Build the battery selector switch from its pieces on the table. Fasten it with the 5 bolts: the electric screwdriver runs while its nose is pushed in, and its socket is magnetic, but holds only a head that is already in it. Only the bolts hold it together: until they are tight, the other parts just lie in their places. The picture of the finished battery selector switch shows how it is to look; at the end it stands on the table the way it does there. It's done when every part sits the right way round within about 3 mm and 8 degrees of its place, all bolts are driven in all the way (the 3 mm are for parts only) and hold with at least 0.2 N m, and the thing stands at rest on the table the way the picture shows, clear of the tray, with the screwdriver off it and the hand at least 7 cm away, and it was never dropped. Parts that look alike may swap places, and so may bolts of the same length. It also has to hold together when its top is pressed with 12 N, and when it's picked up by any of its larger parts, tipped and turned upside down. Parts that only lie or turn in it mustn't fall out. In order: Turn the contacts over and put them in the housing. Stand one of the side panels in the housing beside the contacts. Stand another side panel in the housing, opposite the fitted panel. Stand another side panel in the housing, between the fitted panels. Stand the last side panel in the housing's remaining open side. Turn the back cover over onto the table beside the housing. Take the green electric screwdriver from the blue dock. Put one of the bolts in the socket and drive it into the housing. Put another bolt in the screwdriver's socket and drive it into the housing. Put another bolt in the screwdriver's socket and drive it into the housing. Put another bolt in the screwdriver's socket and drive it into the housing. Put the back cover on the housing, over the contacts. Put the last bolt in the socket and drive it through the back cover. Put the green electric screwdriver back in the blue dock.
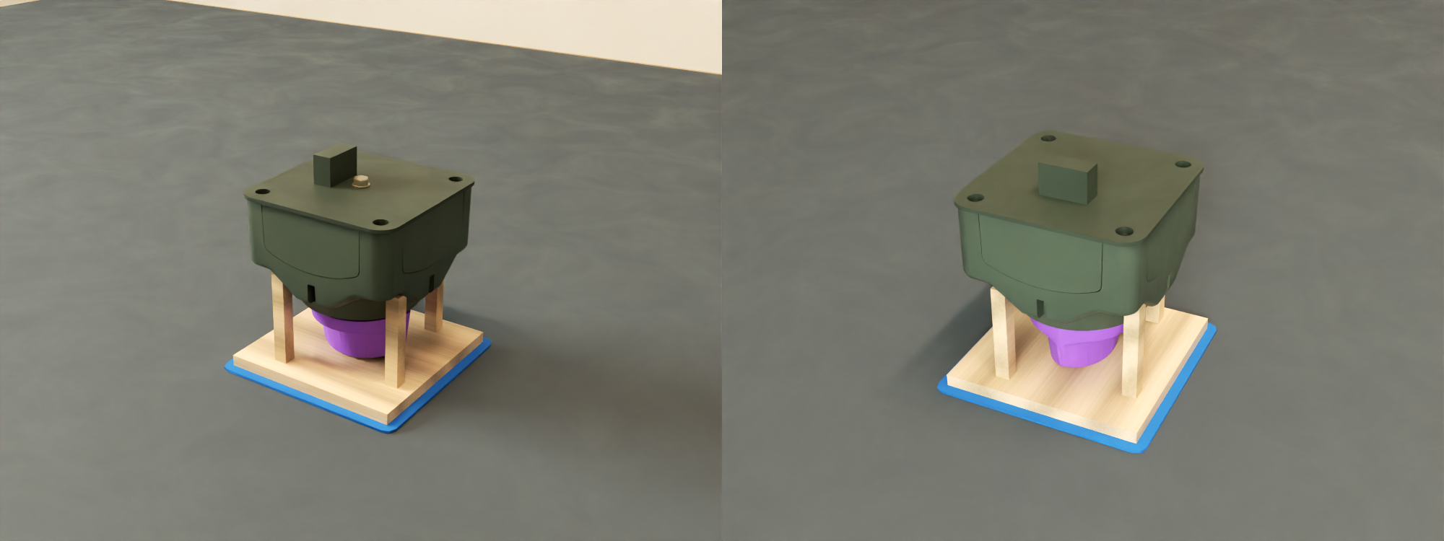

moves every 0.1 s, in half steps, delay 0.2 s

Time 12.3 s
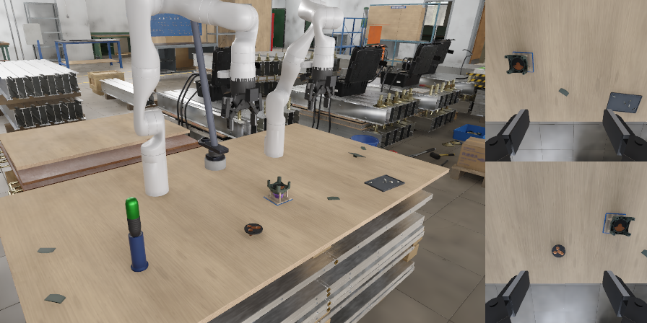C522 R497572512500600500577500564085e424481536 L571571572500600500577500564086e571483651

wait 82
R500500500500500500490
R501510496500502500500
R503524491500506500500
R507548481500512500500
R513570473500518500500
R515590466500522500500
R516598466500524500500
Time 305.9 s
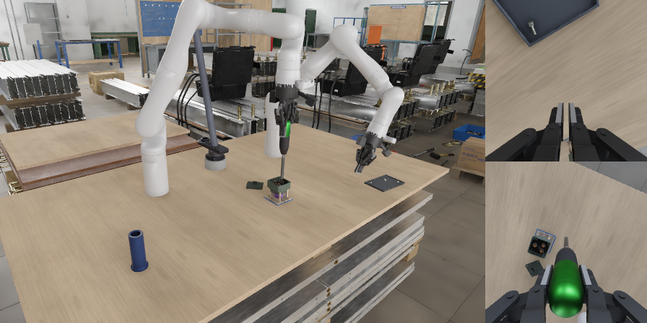C522 R533578520501600499450500413032e461489552 L618634571463590478517483403006e599508620

L542508514522452495500
L542506512522452495500
L540504513522452495500
L540506513519452494500
L540506515517452493500
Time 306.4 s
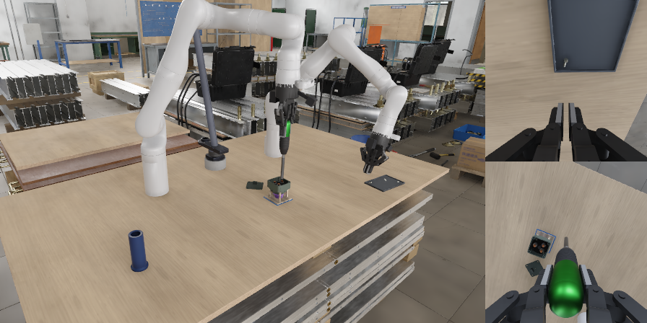C522 R533578520501600499450500413032e461489552 L628636575473595482553500415006e596509614

L543508516517452493500
L542506514515452493500
L540506513515450493500
L540506515514450491500
L542504512512450490500
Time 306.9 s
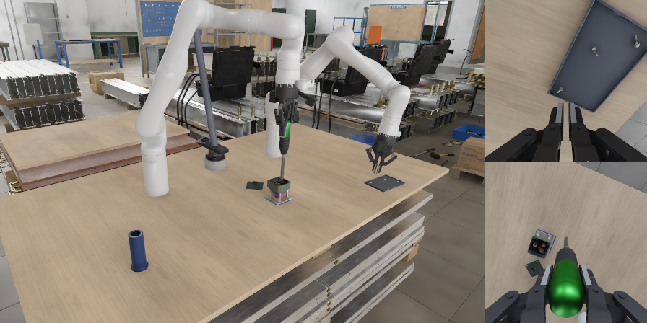C522 R533578520501600499450500413032e461489552 L640638579485598489587508452006e593511607

L542504514510450491500
L540508515510450491500
L538514513510452491500
L528524508506464492500
L514530506503482495500
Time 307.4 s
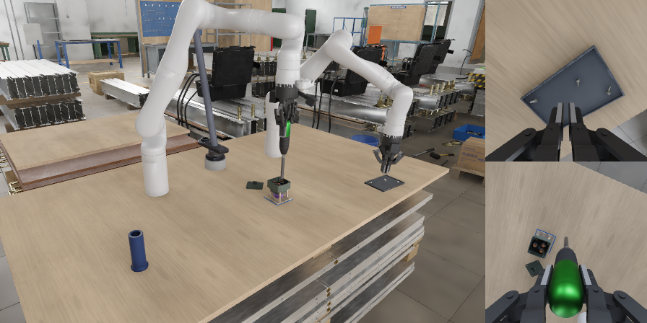C522 R533578520501600499450500413032e461489552 L652639584496600495600504498006e590515600

L503524503
hold
L502500499
hold
hold
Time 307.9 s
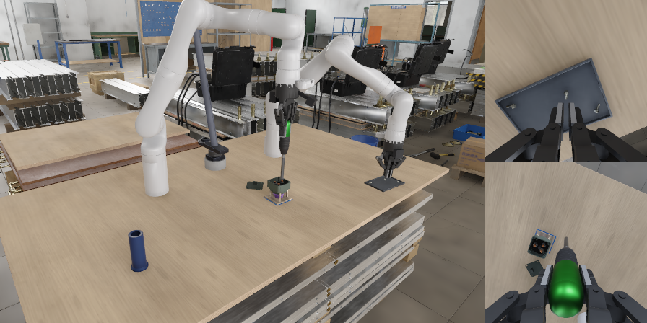C522 R533578520501600499450500413032e460489552 L655645585500600498599500515006e591520596

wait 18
L500508500
L499518498
L499526498
L500522500
L501518502
L500514500
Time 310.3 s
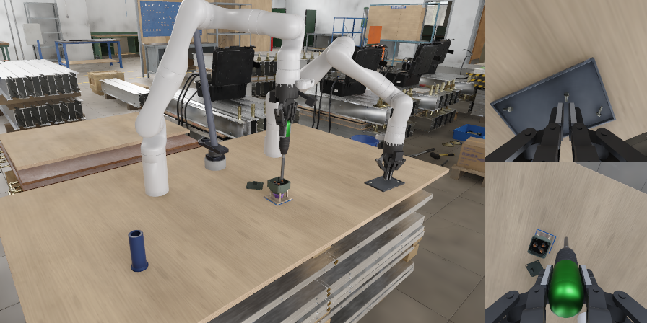C522 R533578520501600499450500413032e460489552 L655648585500600498599500515006e592522596

L500510500
L499506504
L498504507
L499504509
L499504509
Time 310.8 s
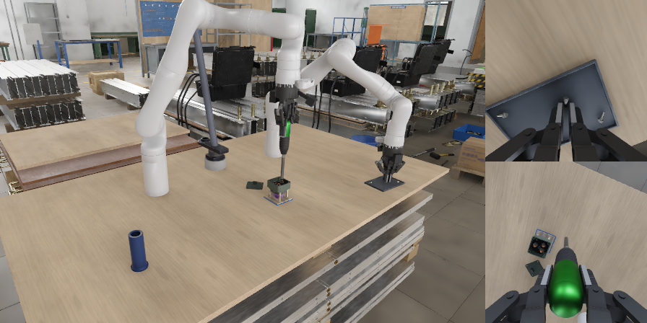C522 R533578520501600499450500413032e460489552 L655650585500600498599500515006e593523595

hold
hold
L499502504500500500494
hold
hold
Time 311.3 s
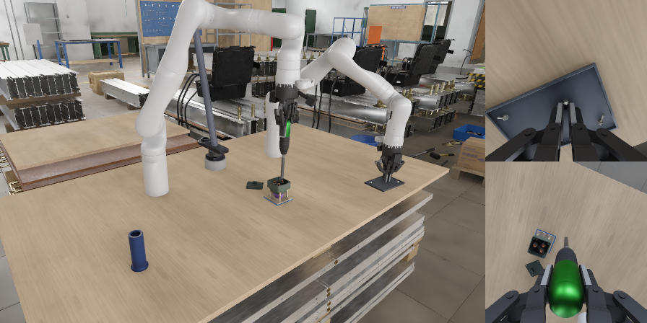C522 R533578520501600499450500413032e460489552 L655650586501600498599500515006e593522596

hold
hold
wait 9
L498492501
L497478499501502502500
L489470491499516503500
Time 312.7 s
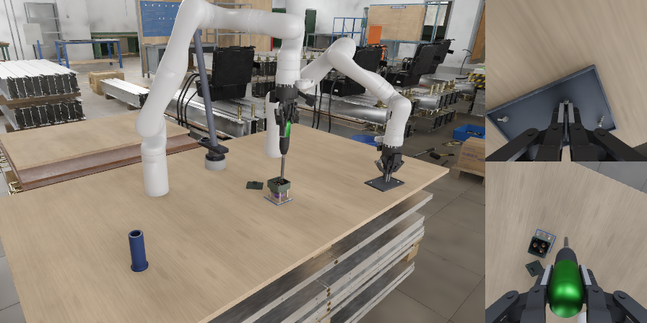C522 R533578520501600499450500413032e460489552 L655650586501600498599500515002e593522596

L476472484495532506500
L465484482492544509500
L464488478490550509500
L459494477491550511500
L459494475488550510500e509492516
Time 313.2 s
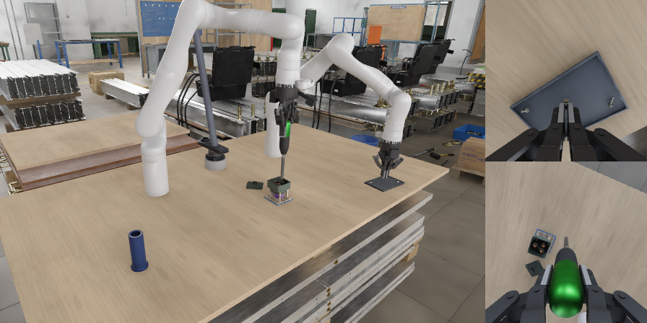C522 R533578520501600499450500413032e461489552 L651645584497600496600503499002e592517600

L462492478486550509500
L460494479486550509500
L460494479485550507500
L460494479483550507500
L460492479481550506500
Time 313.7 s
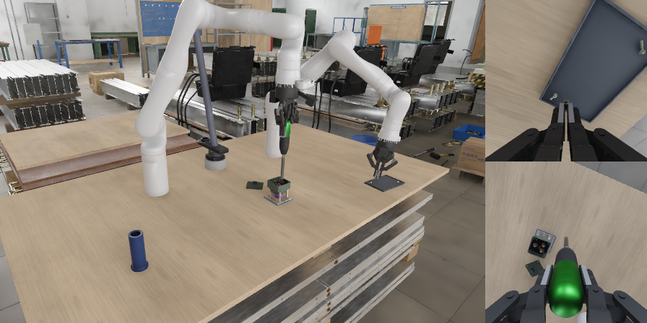C522 R533578520501600499450500413032e460489552 L640643577484598489585508449002e594514605

L459492477481550506500
L459492477480548504500
L459496477480548504500
L459494477478548505500
L459494477476548503500
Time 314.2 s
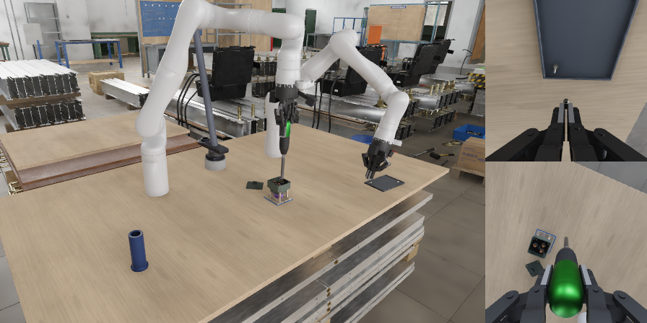C522 R533578520501600499450500413032e460489552 L629641571473595483553500415002e598512611

L462496478475546501500
L460496479473546502500
L460496479473546502500
L458498480473546502500
L459496477471544501500
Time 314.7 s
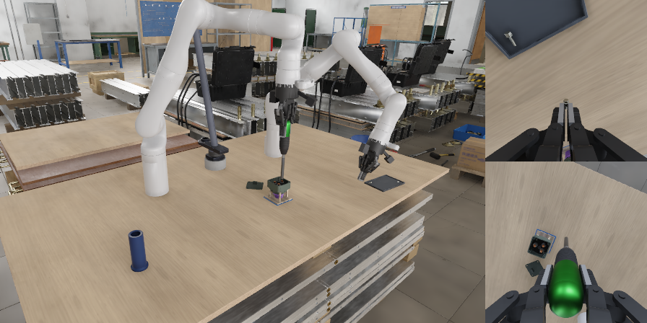C522 R533578520501600499450500413032e460489552 L619640565464591478515483403002e602512616

L459494475471544501500
L461494476468542499500
L459494477468542499500
L461496481468540499500
L460494479466540498500
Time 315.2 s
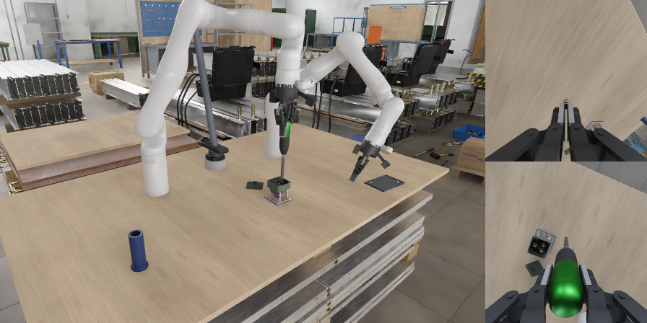C522 R533578520501600499450500413032e460489552 L607638559453584472472456415002e608515620

L460492479465540496500
L460492479465540496500
L458494480463538497500
L462496480463536497500
L464494478461536495500
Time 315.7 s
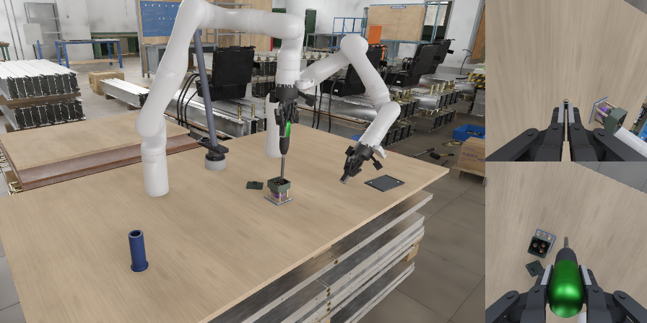C522 R533578520501600499450500413032e460489552 L596637553444576468443436449002e614518625

L461494476461536495500
L464492478461534495500
L461494476460534494500
L462494478458532494500
L458494480458532494500
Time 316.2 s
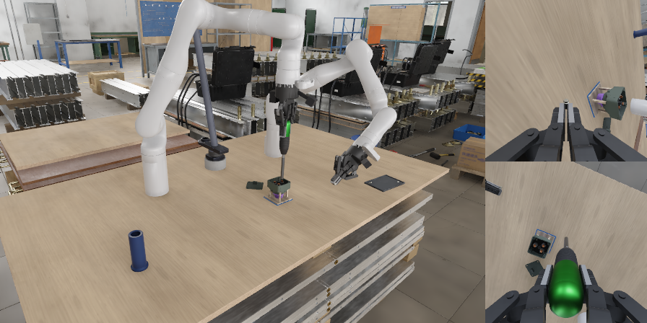C522 R533578520501600499450500413032e460489552 L586635547436567463430429495002e621525629

L462494478458530492500
L459494477456530493500
L462492478456528493500
L462492478456528493500
R501502497503500495500 L461490476455526491500
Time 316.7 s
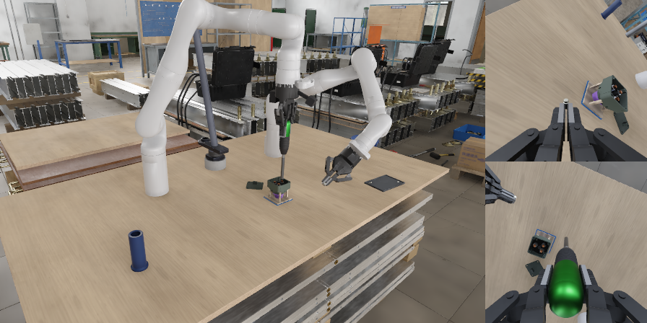C522 R533578520501600499450500413032e460489552 L576634541429557459430442542002e629536632

R503506497505500490500 L461494476455524491500
R502512493509500482500 L459492477453524491500
R505518494515500474500 L459492477453522491500
R505524490516502470500e460484485 L456496474455520491500
R508526491516500472500 L452502473460516492500
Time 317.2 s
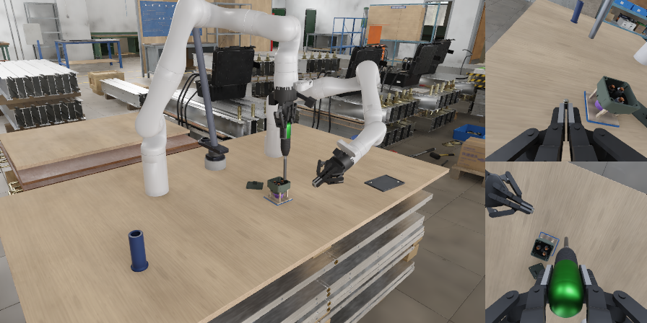C522 R534580519508600503450506413032e457488550 L565632535423545456441474576002e635550633

R507522496511500480500 L455508476475510495500
R506516498 L466510484491504499500
R505508503 L480506489
R501504502
hold
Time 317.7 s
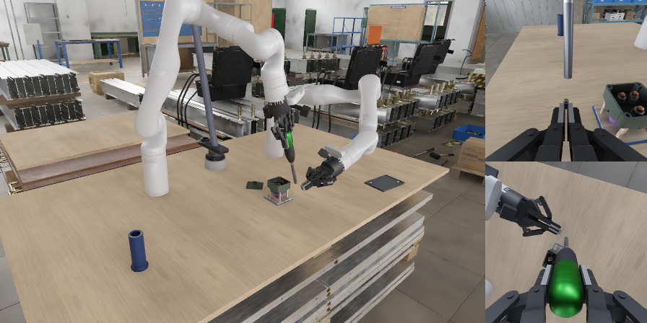C522 R536586518527595514453525415032e451485547 L554632529420538454450500587002e638563630

hold
hold
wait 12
R503498501
R512498505
R517500507
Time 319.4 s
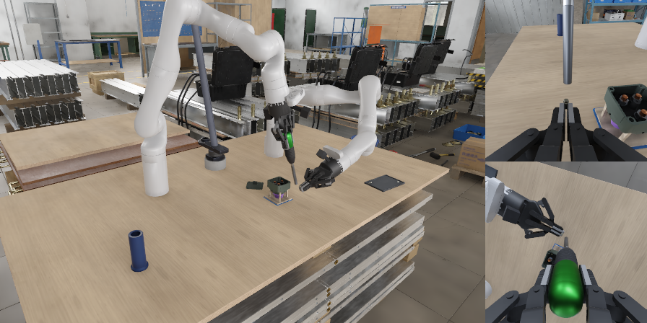C522 R536587518527595513453525415032e451485547 L553633528420538454450500587002e638563629

R517502507
R512504505
R508504504
R503506503
R502506499
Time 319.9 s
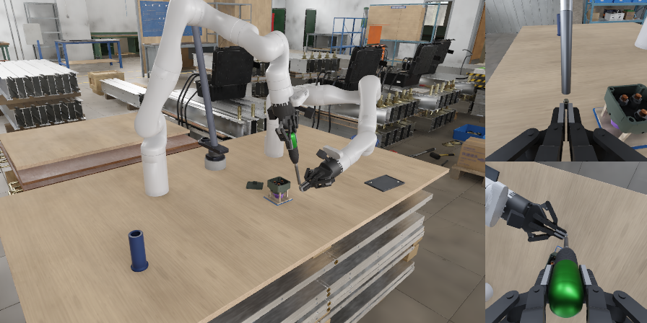C522 R539587520526595513453525415032e454486547 L553633528420538454450500587002e638563629

R502504499
R502504499
hold
R501504502
R501502502
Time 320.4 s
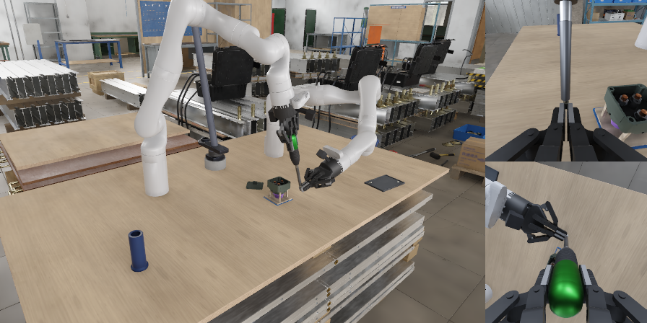C522 R540589520527595513453525415032e454487547 L553633528420538454450500587002e638563629

R500504500
R502504499
R502506499
R503508501
R503510503
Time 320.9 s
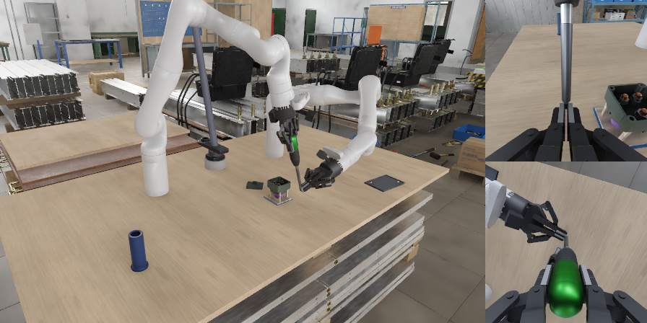C522 R540590520527595514453525415032e455487546 L554633528420538454450500587002e638563629

R505510503
R503510503
R501510502
hold
R500506500
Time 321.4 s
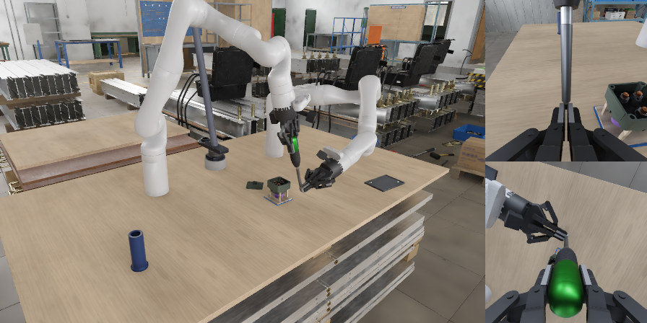C522 R541591520526595514453525415032e456487546 L554634528420538454450500587002e638563629

R502506499
R502506499
R502504499
R500502500
R500500500
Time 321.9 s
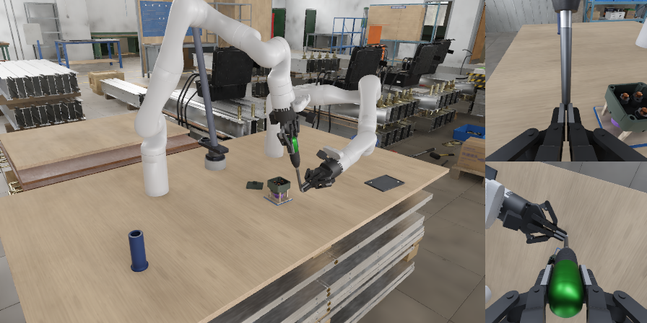C522 R540591520526595514453525415032e456487546 L554633528420538454450500587002e637563629

R498498501
R500496500
R500496500
hold
hold
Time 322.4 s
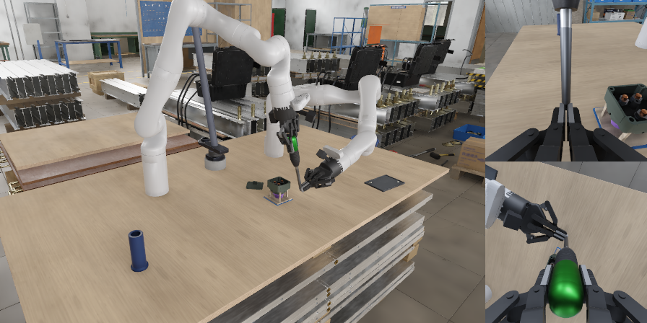C522 R540590520526596514453525415032e455487546 L553633528420538454450500587002e638563629

hold
hold
R500498500
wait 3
L500502500500500500514
L500502500500500500506
hold
L500500500
hold
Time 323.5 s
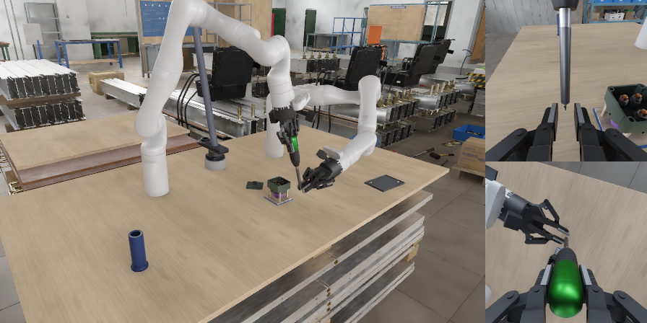C522 R540590520527595513453525415032e455487546 L553633528420538454450500587019e638563629

hold
hold
hold
hold
hold
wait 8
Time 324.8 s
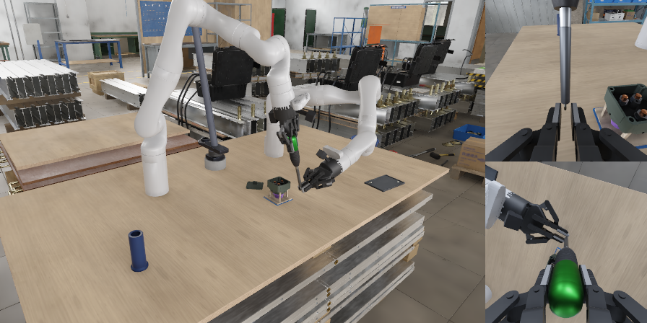C522 R540590520527595513453525415032e455487546 L553633528420538454450500587012e638563629

R497494499
R495484497
R493476504498500501500 L503498501
R491476524497500505500 L511494507
R491484553493500513500 L522488516
R492492576491500518500 L534484527
R493502590489500518500 L530484541
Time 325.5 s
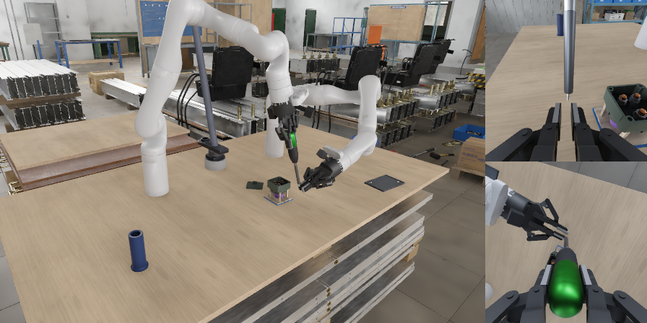C522 R539587521526596513453524415032e453486548 L554633528420538454450500587012e638563630

R492504595489500520500 L510490553
R495504592489500520500 L489498560e507484544
R494504581491500518500 L477502560
R492508563492498515500 L476502551
R495508537 L478502538
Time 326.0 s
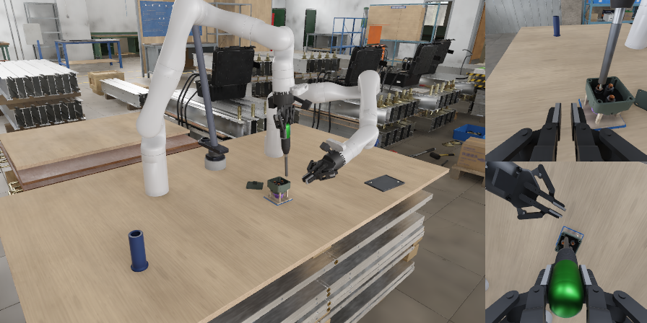C522 R536586542511599504450509414032e455486559 L558630539420537454450500587012e640558641

R497512518499500504500 L488500521
L496500508
hold
L500500500
hold
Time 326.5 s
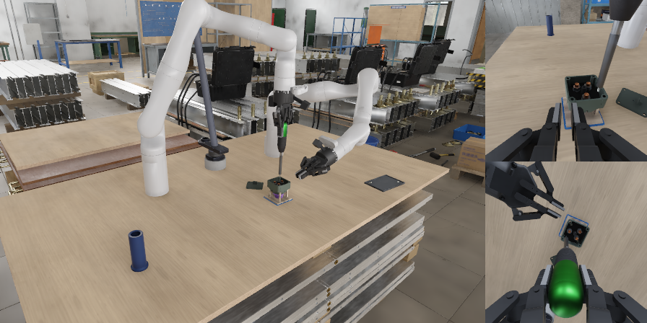C522 R535589553502600499450500414032e459488564 L554630549420538454450500587012e641558648

hold
R500498500
hold
hold
hold
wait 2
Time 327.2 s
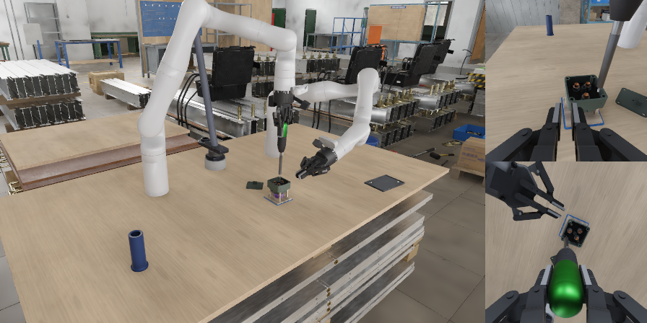C522 R535589553502600499450500414032e458488564 L554630549420538454450500587012e641558647

hold
hold
hold
hold
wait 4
R500500500
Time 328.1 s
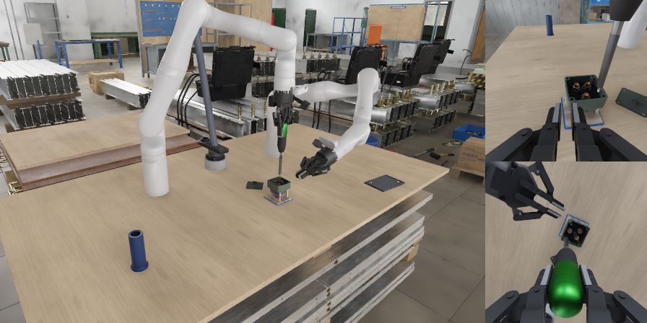C522 R535589553502600499450500414032e458488564 L554630549420538454450500587012e641558647

R500504500
R500510500
R500514500
R499514498
R499512498
R500510500
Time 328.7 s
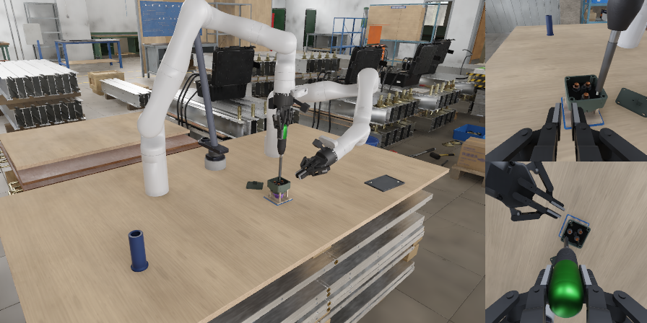C522 R535591553502600499450500414032e459488564 L554630549420538454450500587012e641558647

R499508503
R501506502
R501504502
R500504500
R501502497
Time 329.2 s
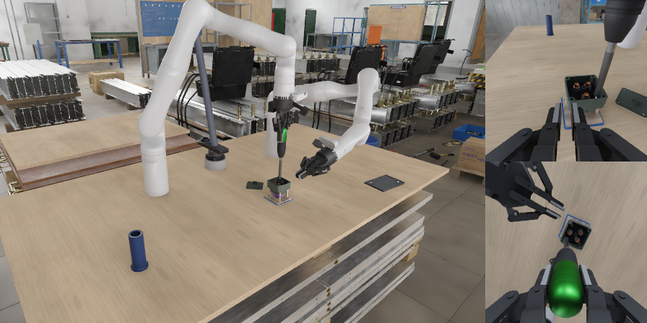C522 R535594553502600499450500414032e460489564 L554630549420538454450500587012e641558647

hold
R502500499
R501500504
R499500504e499500511
R497500505
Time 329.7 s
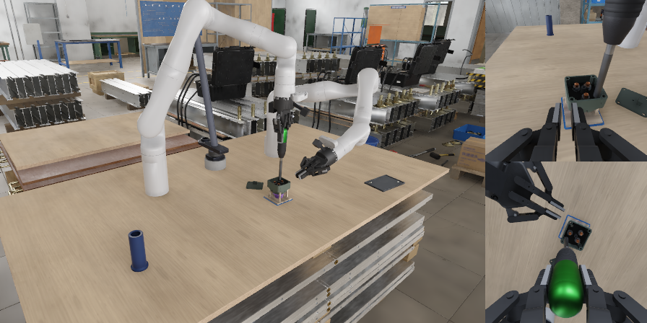C522 R535595553502600499450500414032e460489564 L554630549420538454450500587012e641558647

R495500504
R494500502
R495500497
hold
R501498496
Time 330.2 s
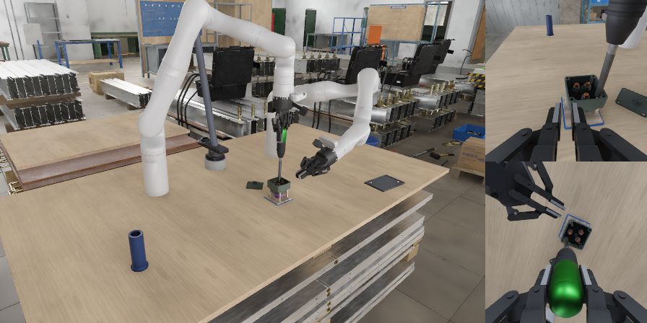C522 R535595554502600499450500414032e459489565 L554630549420538454450500587012e641558647

R503498495
R503498497
R504498499
R503498501
R499500503
